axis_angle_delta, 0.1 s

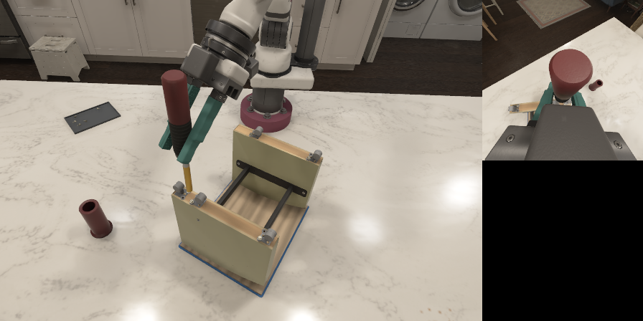R 496 -180 320, 50 -44 -74, -66 -75 0, 30. Camera 796 -96 610, -69 2 -72, -1 100 4

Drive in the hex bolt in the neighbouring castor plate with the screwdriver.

position: 0.4 0.2 -0.3; rotation: -0.08 -0.84 0.54 0.3; gripper: 0.0
